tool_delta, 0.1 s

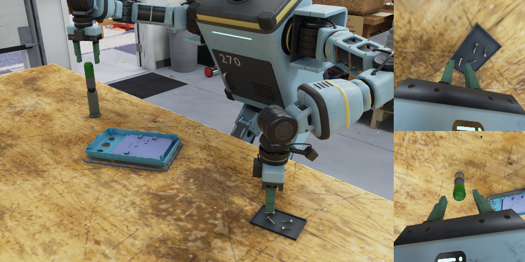R -400 374 1380, 0 100 0, 97 0 -26, 61. L 171 561 760, 0 100 0, -17 0 -98, 25. Base. Camera 597, 0 44 90, 100 1 0

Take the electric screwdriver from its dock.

R500499529500500500509 L500500500
